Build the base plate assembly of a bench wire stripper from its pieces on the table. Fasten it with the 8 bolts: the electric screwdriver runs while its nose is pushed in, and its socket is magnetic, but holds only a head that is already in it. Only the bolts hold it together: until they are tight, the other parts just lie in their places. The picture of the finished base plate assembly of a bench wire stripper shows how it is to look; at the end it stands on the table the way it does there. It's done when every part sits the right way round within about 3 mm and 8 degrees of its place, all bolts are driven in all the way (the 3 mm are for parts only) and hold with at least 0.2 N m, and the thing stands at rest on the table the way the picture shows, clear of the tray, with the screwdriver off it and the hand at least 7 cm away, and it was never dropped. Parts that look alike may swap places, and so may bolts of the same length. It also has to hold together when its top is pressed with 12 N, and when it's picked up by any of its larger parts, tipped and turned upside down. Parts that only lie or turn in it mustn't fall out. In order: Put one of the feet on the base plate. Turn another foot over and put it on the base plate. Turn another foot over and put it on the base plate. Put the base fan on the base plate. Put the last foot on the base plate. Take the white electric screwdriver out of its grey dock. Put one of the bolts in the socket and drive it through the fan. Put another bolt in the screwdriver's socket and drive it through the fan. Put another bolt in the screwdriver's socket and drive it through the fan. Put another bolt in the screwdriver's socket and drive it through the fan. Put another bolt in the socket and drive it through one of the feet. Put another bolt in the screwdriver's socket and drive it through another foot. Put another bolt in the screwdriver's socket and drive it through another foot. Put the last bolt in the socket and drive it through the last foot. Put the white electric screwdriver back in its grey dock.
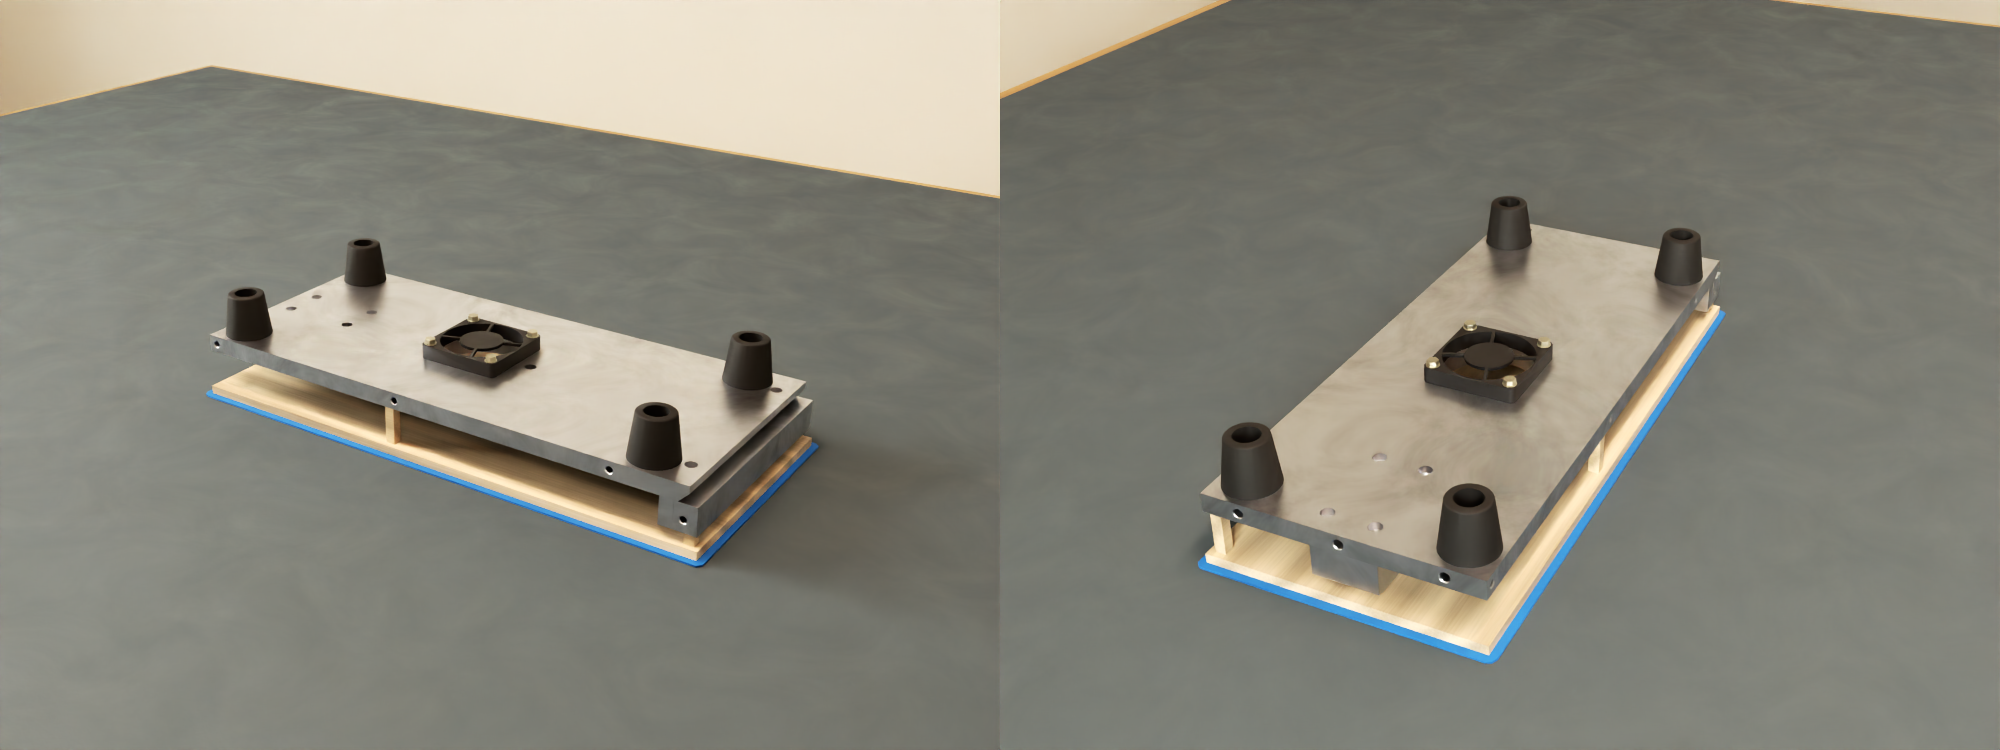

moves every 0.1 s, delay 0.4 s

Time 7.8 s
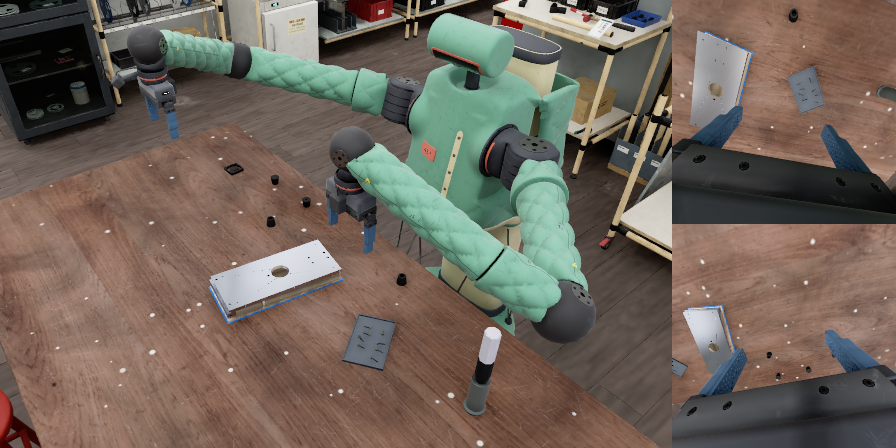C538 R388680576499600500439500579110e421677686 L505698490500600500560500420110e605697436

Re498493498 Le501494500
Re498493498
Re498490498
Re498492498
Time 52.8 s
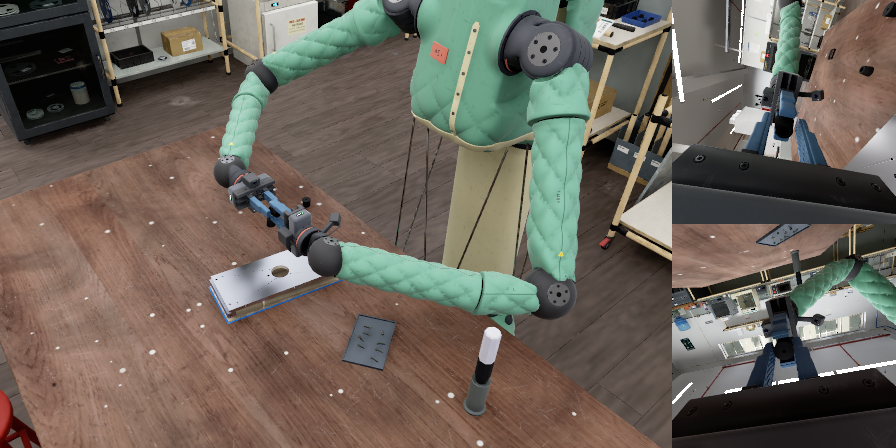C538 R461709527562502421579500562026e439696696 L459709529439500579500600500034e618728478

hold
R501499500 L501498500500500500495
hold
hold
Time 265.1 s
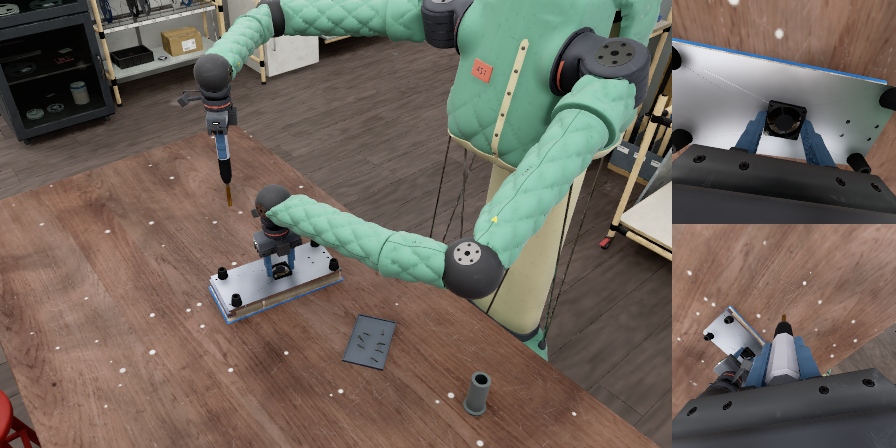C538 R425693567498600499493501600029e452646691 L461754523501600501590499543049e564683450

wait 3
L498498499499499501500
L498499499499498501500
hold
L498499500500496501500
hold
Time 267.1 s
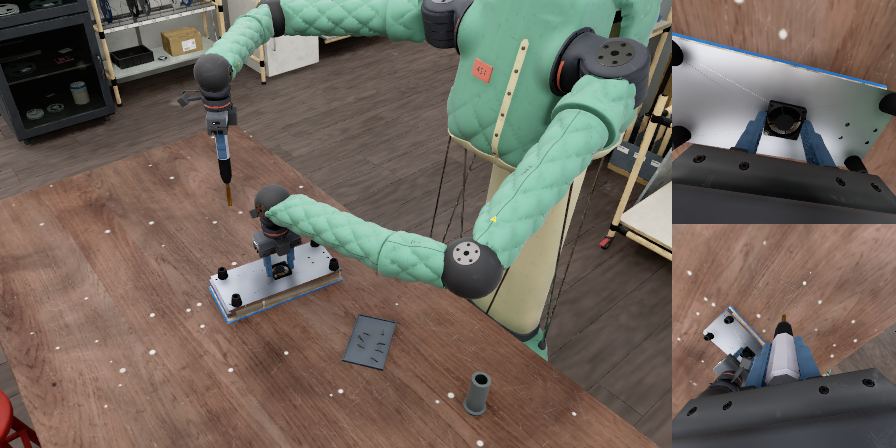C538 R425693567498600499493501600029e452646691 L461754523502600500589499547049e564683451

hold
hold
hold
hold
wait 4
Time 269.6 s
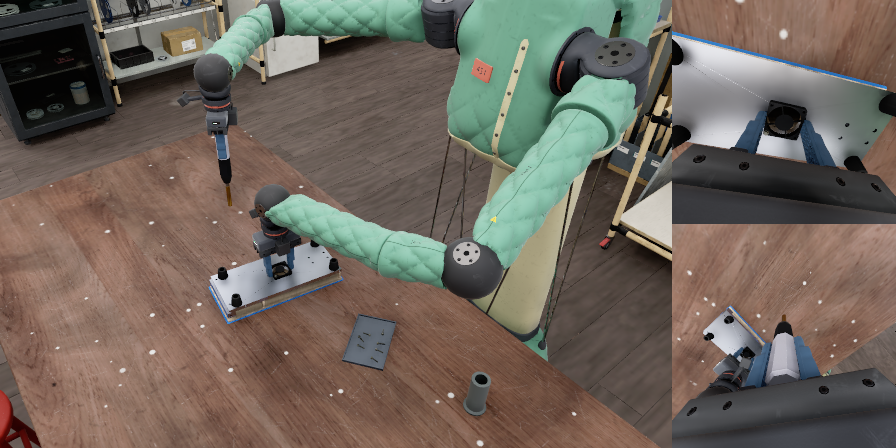C538 R425693567498600499493501600029e452646691 L461754523502600500588498547049e564683451

hold
hold
hold
hold
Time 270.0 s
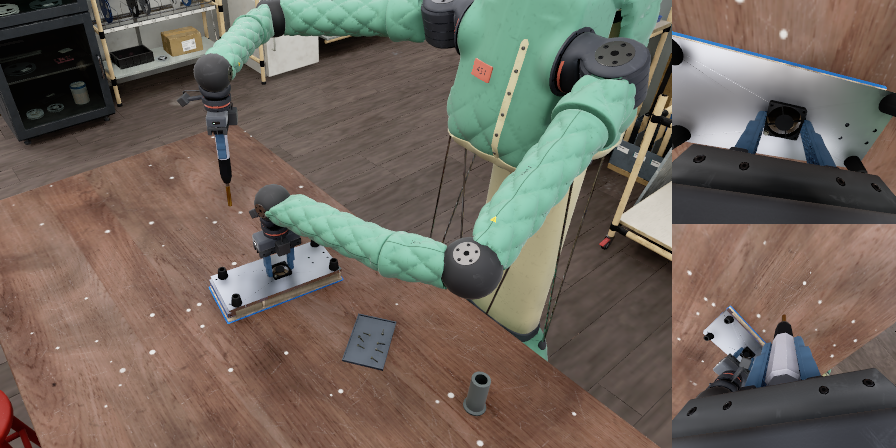C538 R425693567498600499493501600029e452646691 L461754523502600500588498547049e564683451

hold
hold
hold
hold
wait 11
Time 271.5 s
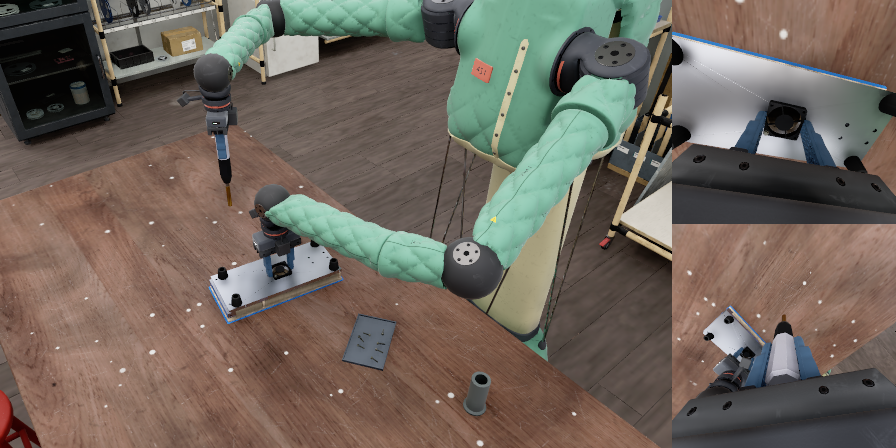C538 R425693567498600499493501600029e452646691 L461754523502600501588498547049e564683451

hold
L498499499
L498499500499498502500
hold
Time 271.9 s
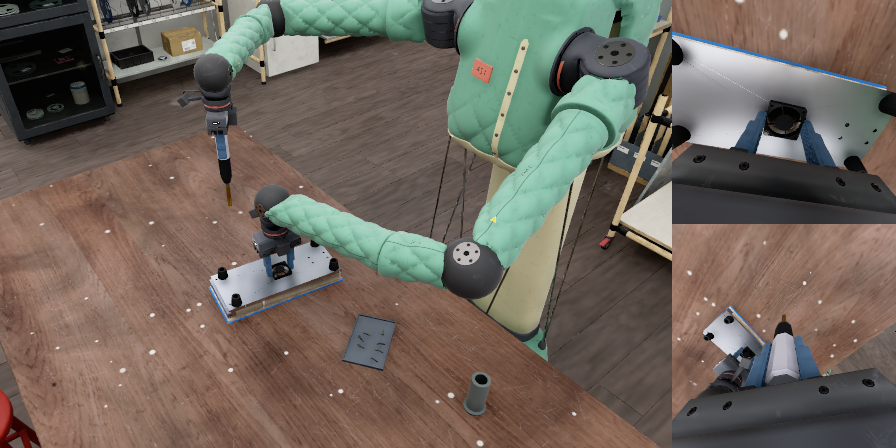C538 R425693567498600499493501600029e452646691 L461754523502600501588498547049e564683451

L498498499
hold
hold
L498498499500498502500
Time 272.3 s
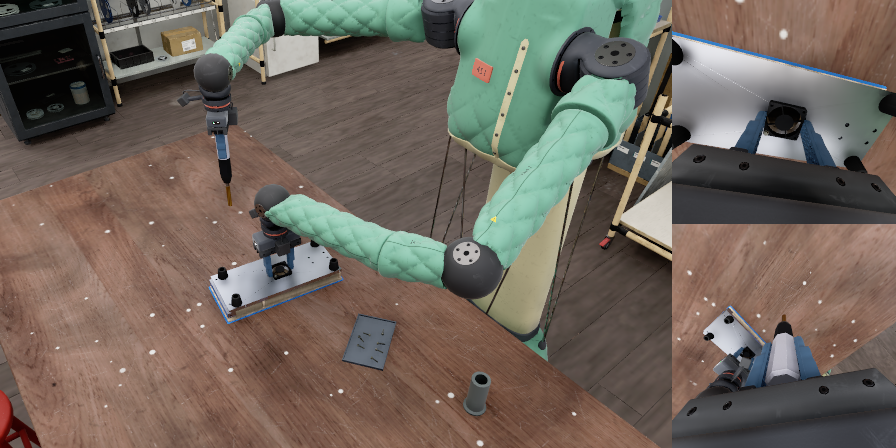C538 R425693567498600499493501600029e452646691 L461754523502600500588498547049e564683451

hold
hold
hold
hold
hold
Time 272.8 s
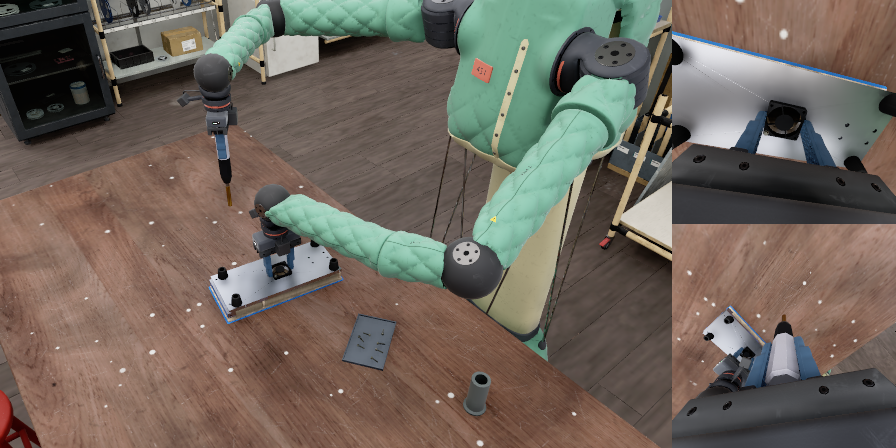C538 R425693567498600499493501600029e452646691 L461754523502600500588498547049e564683451

hold
hold
hold
hold
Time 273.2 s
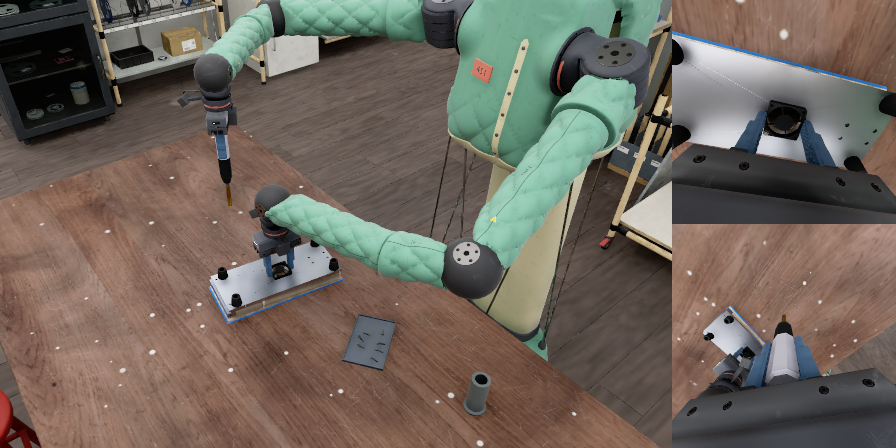C538 R425693567498600499493501600029e452646691 L461754523502600500588498547049e564683451

hold
hold
hold
hold
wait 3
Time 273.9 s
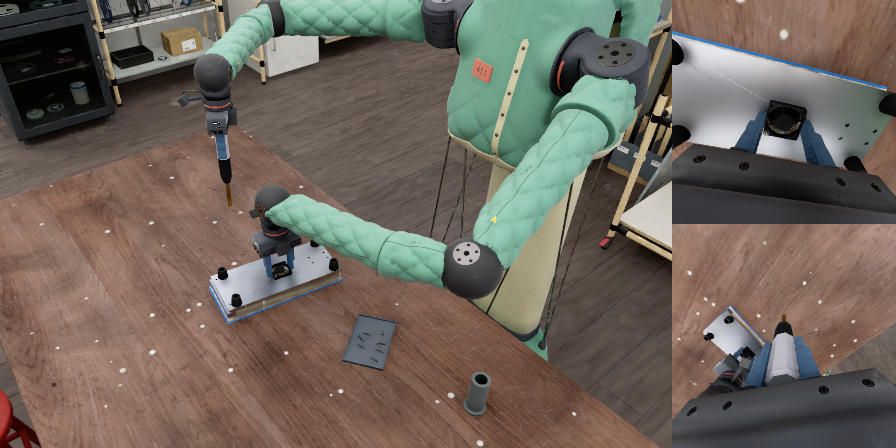C538 R425693567498600499493501600029e452646691 L461754523502600500588498547049e564683451

hold
hold
hold
hold
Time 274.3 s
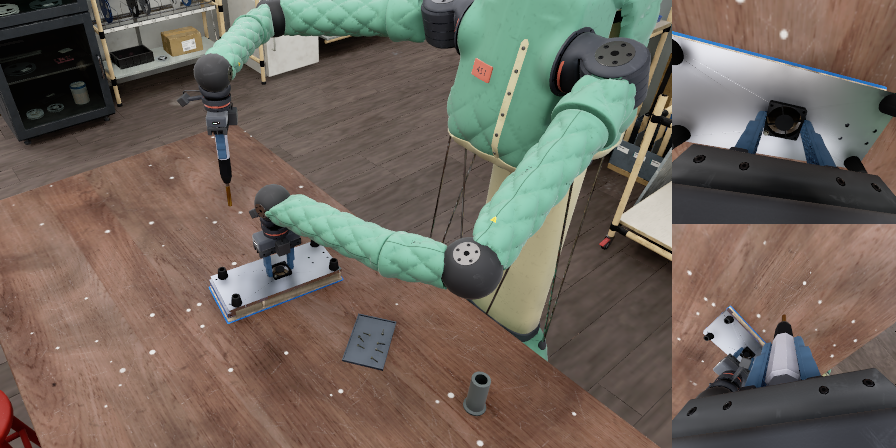C538 R425693567498600499493501600029e452646691 L461754523502600500588498547049e564683451

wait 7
L498498499500498501514
hold
hold
hold
hold
hold
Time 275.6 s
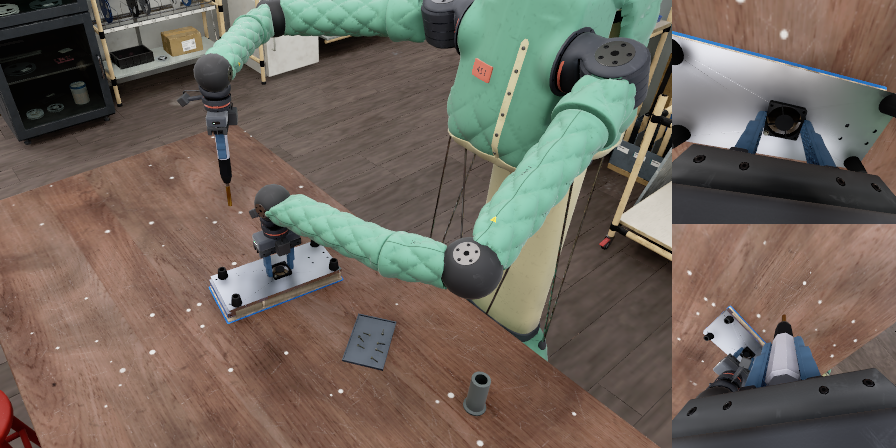C538 R425693567498600499493501600029e452646691 L461754523501600500588499548052e564683451

hold
hold
hold
hold
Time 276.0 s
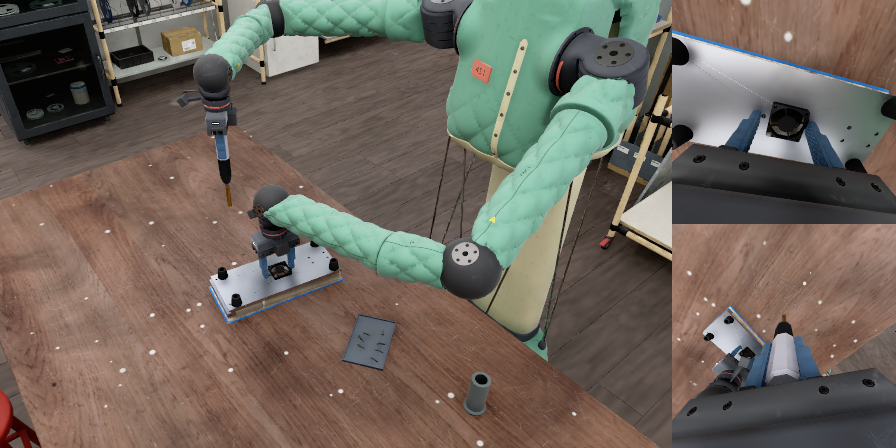C538 R425693567498600499493501600029e452646691 L460754522501600500587499549063e564683451

hold
hold
hold
hold
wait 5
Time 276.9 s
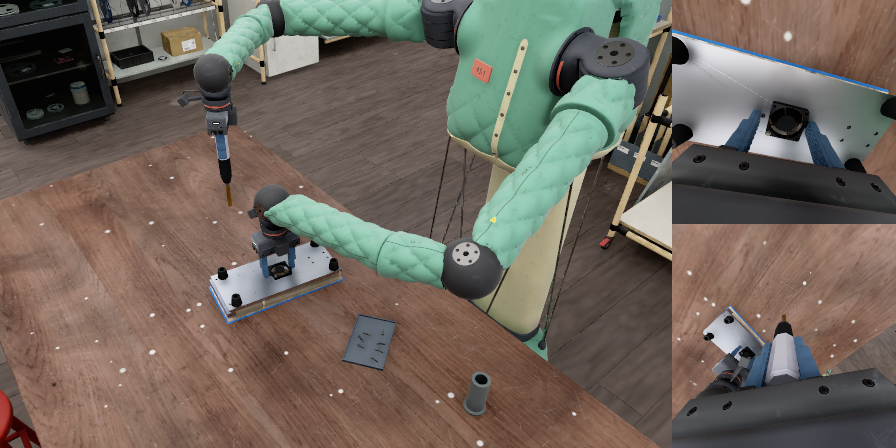C538 R425693567498600499493501600029e452646691 L460754522501600500587499549063e564683451

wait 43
R502497500501500500500 L502496500499501501500
R501497500501500499500 L501492500499502501500
R501497499 L501485500
L501478500
L504474496
R502496500 L510475491500500500460
R506495495 L518480484500500500460
R512493488 L526487476500500500460
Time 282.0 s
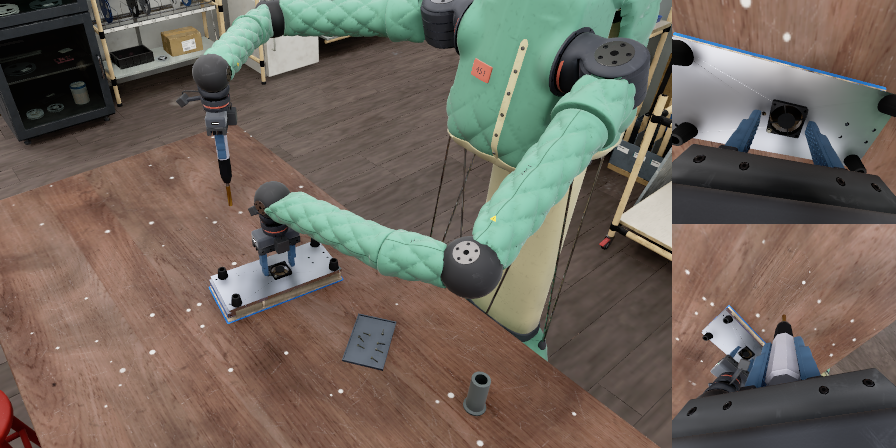C538 R425693567499600500493500600029e452646691 L460751522500600499588500547063e563682450

R519490479 L532494468500499500460
R526487472 L536499462500498500476
R531486466 L538502461500496500500
R532485464 L538505463500493499500
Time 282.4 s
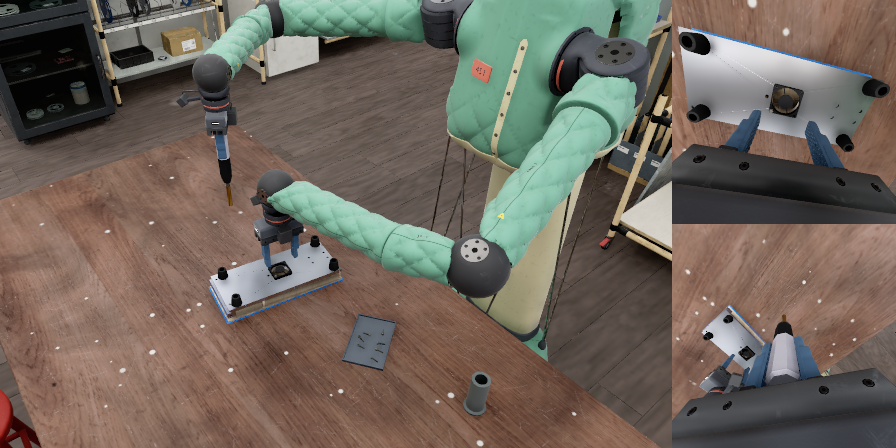C538 R426693566499600500493500600029e452646690 L464742519500600499588501547055e567677444

R534484463e488501459 L538506463500489499500
R534482463 L538508462500485500500e543509482
R533481464 L537510463500484500500
R532481463 L538513464500483500500
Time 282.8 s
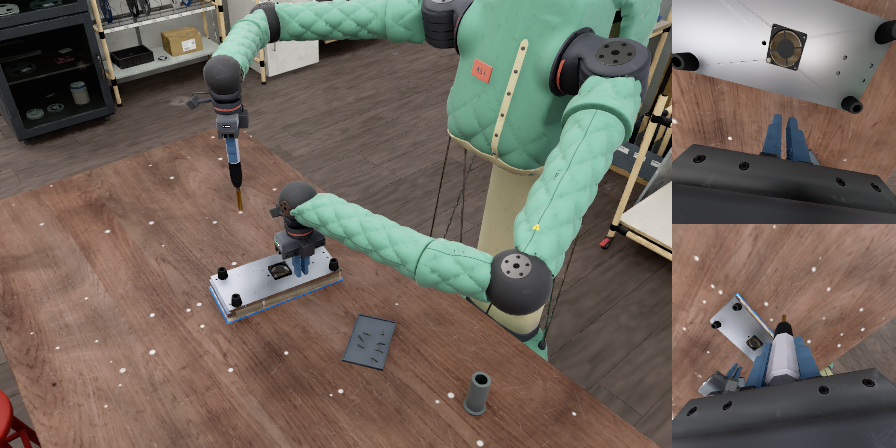C538 R435689555499600500493500600029e448647680 L478741504499600499587501550008e582676432

R532482462 L537511464500483500500
R532484462e493498451 L538511464500483500500
R530485464 L535512465500484500500
R527486467e497494457 L530516469500486499500
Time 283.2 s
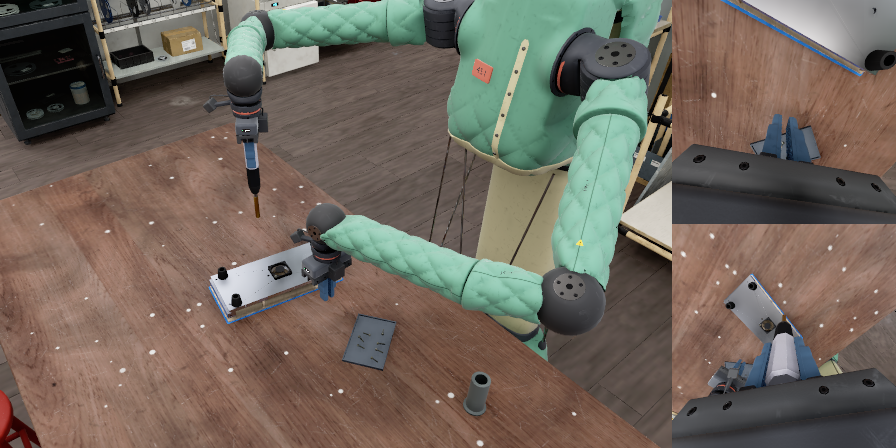C538 R449683539499600500494500600029e444647664 L494745488500600499575501566008e602678423

R520490476e498487469 L521516477500490499500
R513493486e498485479 L514516486500494500500
R506496495 L507513495500497500500
L502507500
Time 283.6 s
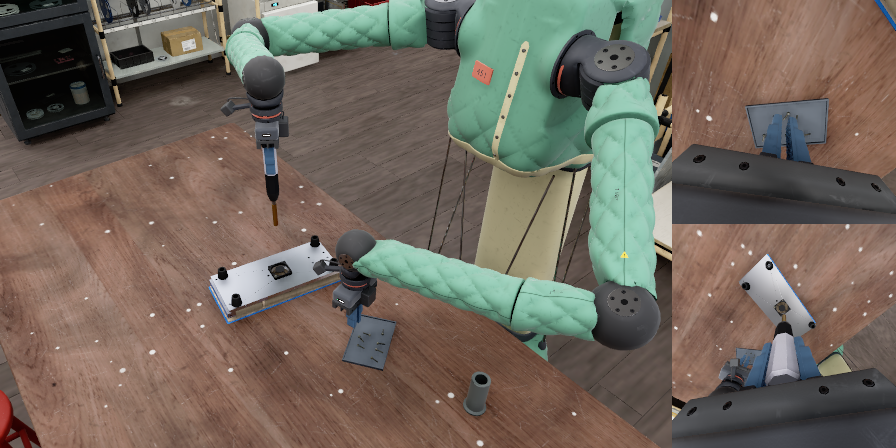C538 R462677523499600500493500600029e441646645 L510751472500600499556501583008e622679417

L500503502
hold
hold
hold
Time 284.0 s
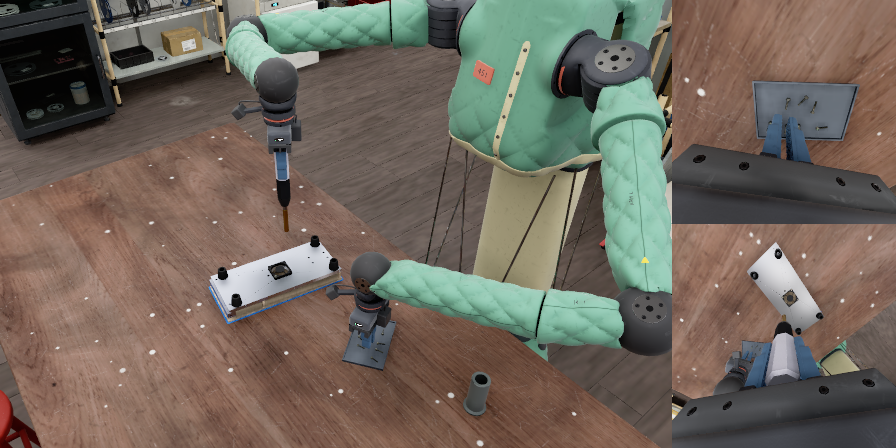C538 R468674516499600500494499600029e440641637 L516758465500600500547500588008e630681417

hold
hold
hold
hold
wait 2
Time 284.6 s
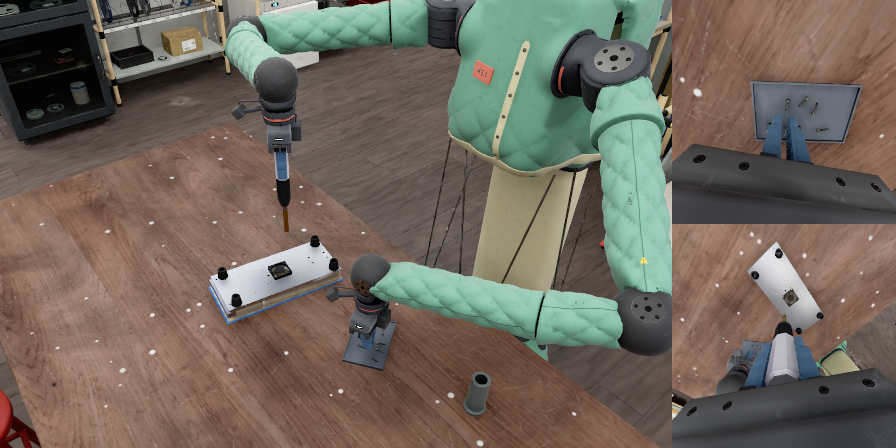C538 R468674516499600500493500600029e440641637 L516759466501600500547500588008e630681417

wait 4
L500499501
L499500501
L497501502
L495502503
L495503503
L495504502
L497505502
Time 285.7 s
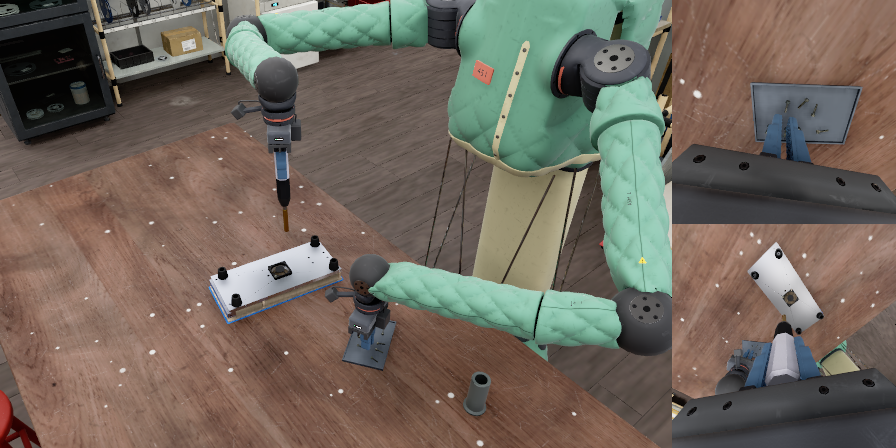C538 R468674516499600500493500600029e440641637 L515759466501600500547500588008e630681417

L499505502500500501500
L500505501
L500503501
hold
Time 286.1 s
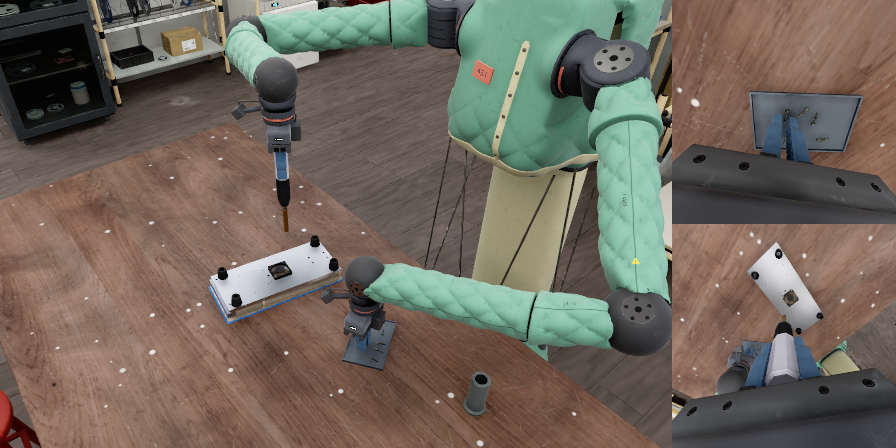C538 R468674516499600500493500600029e440641637 L513762467501600500547500588008e627683418

hold
L501499500500500500492
hold
hold
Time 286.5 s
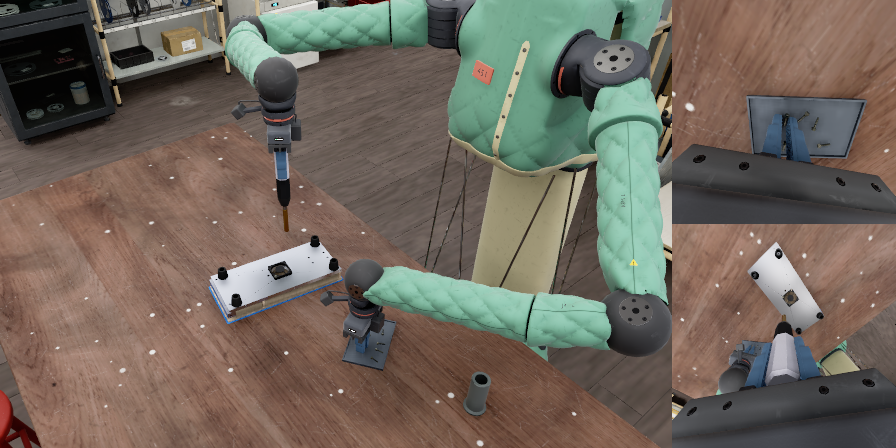C538 R468674516499600500493500600029e440641637 L512764467500600500547500588008e627684419

hold
hold
hold
hold
hold
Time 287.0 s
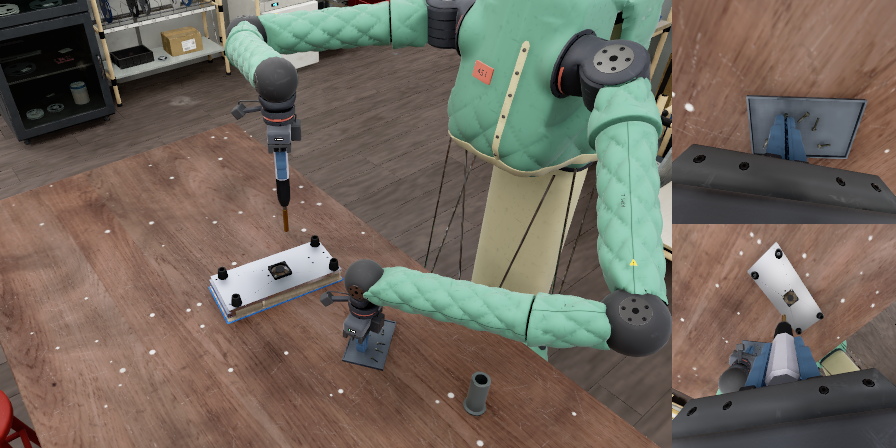C538 R468674516499600500493500600029e440641637 L513764467500600500547500588001e627684419

hold
hold
hold
hold
hold
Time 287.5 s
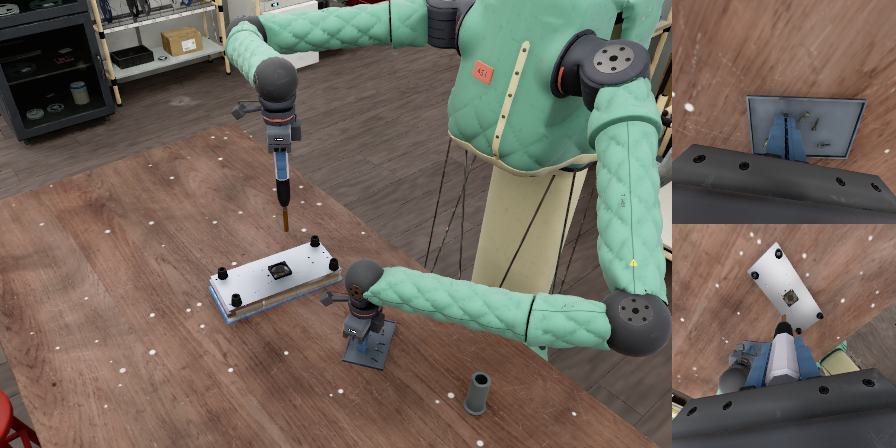C538 R468674516499600500493500600029e440641637 L513764467500600500547500588002e627684419

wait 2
L500496501499499500500
L500493501
L499487502501500502500
L497481504504501504500
L492476510509502510500
L487472516514503517500e520500498
L483472522519505524500
L479472527523506530500
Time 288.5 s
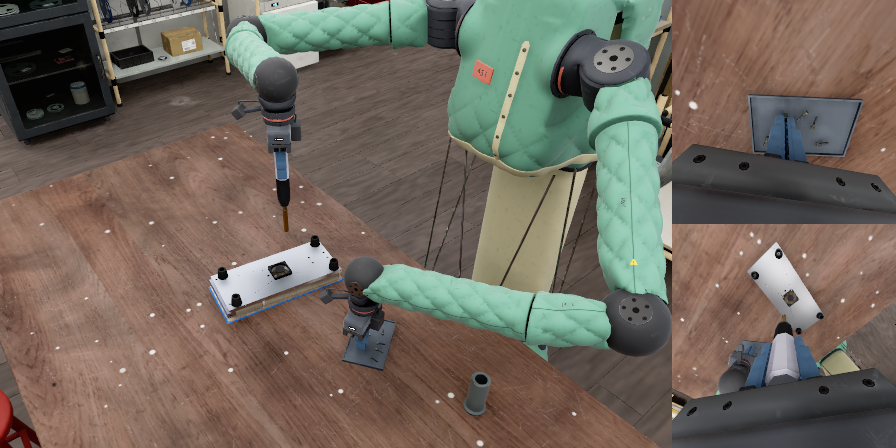C538 R468674516499600500493500600029e440641637 L512761467499600500546501589002e627683418

L477471530525505533500
L478470528524505534500
L479468527523504535500
L481467525522503534500
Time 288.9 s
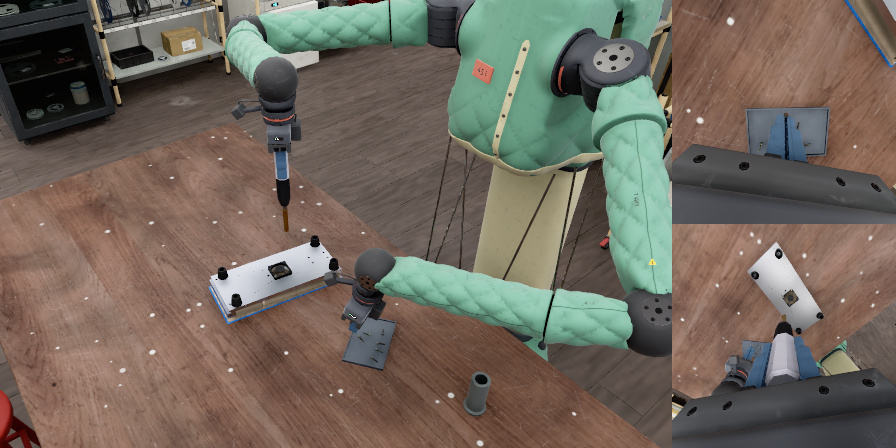C538 R468674516499600500493500600029e440640637 L507751473478596519551495586002e636683417

L483469523520502531500
L486474520518501528500e508549532
L490480514514500523500e504546532
L493486508510500516500
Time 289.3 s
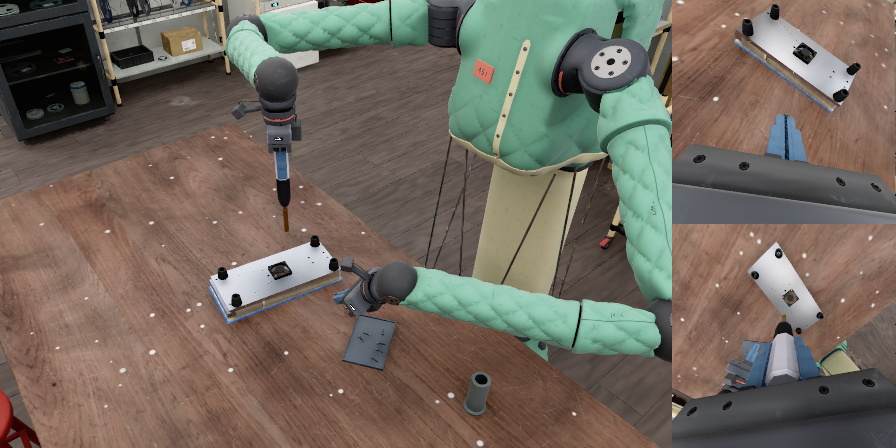C538 R468674516499600500493500600029e440640637 L497739485441564550561494579002e650692421

L496492505505500509500
hold
L500498501
hold
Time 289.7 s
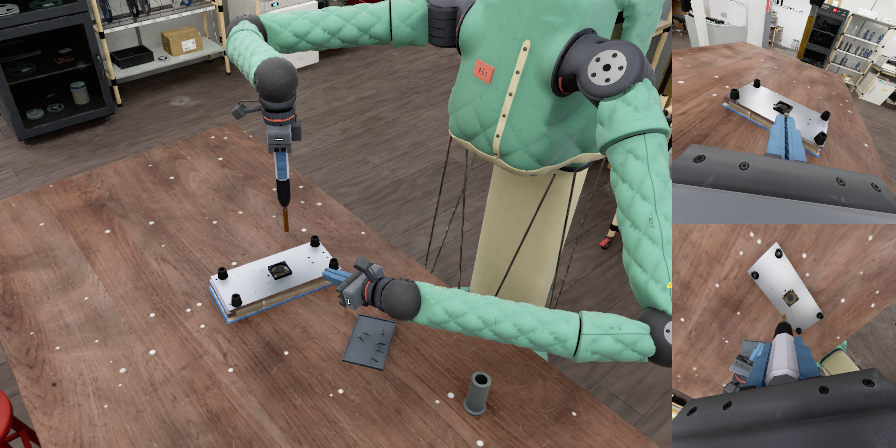C538 R468674516499600500493500600029e440640637 L491728493426522563565499576002e655709431

hold
hold
hold
hold
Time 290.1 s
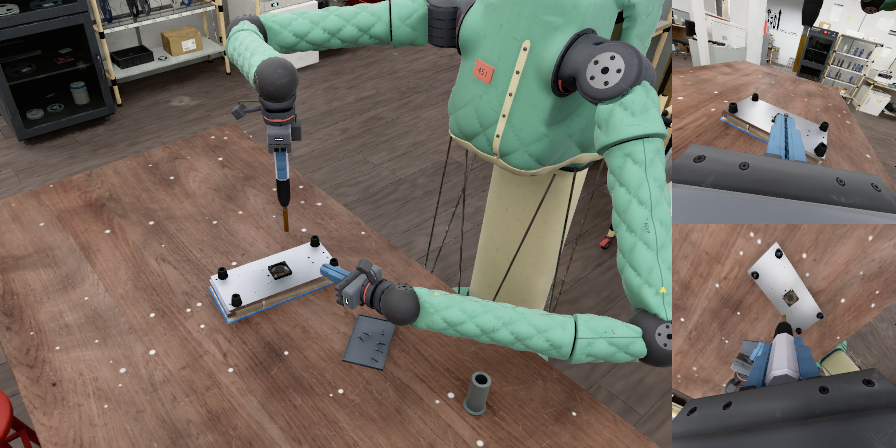C538 R468674516499600500493500600029e440640637 L490726494424513564565501576002e656715437

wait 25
R503498499500501500500
R505498496
R510497490
R518496482
R524496476
R528497473
R528499474
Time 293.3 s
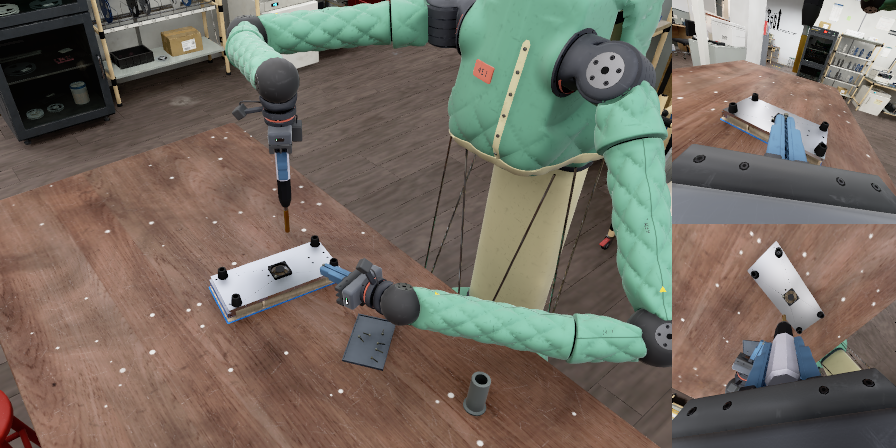C538 R469674515499600500494500600029e440641636 L490726494424513564565501576002e656715437

R526502477
R522502481
R517501484
R512500489e503500482
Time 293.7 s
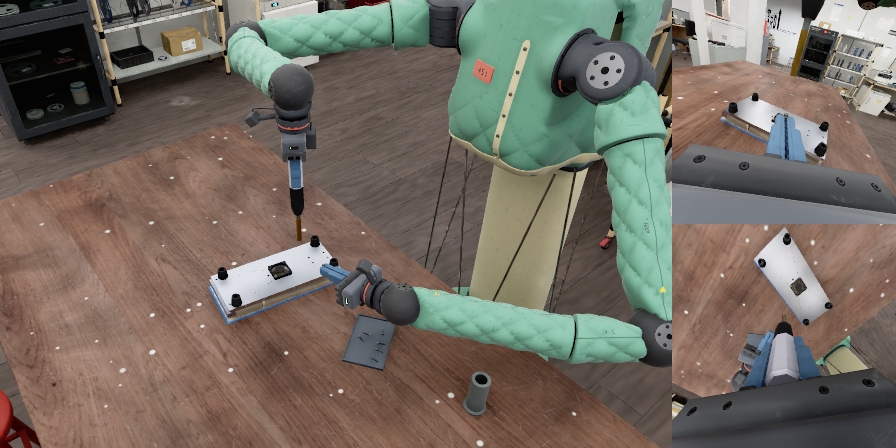C538 R478674505499600501494499600029e441641624 L490726494424513564565501576002e656715437

R508499493
R504498497
R502497500
hold
